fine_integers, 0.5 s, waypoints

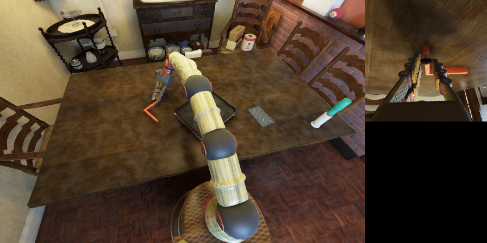R 760 189 806, -35 52 -78, -84 -55 1, 23. Base. Camera 51 176 1521, 56 -13 -82, -22 -97 0
76019,18872,80551,-23798,12850,8381,2277,0,0,0

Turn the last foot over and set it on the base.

76013,18877,80571,-23792,12835,8363,3777,0,-3,0
